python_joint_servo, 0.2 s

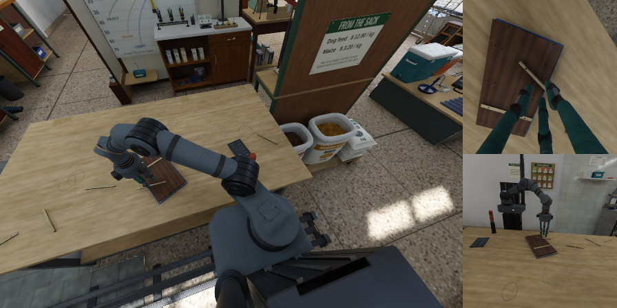R joints -22 -38 60 67 -17 62 -47, 447 467 65, 0 0 -100, -100 1 0, 34. Torso joints 742. Base. Camera 8 148 804, 54 -16 -83, -29 -96 0
arm.servo_j([-0.380, -0.659, 1.049, 1.163, -0.298, 1.086, -0.812])
arm.gripper.move(0.034)
torso.move(0.742)
base.move(0.000, 0.000, 0.000)

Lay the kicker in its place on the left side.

arm.servo_j([-0.364, -0.674, 1.092, 1.175, -0.278, 1.020, -0.782])
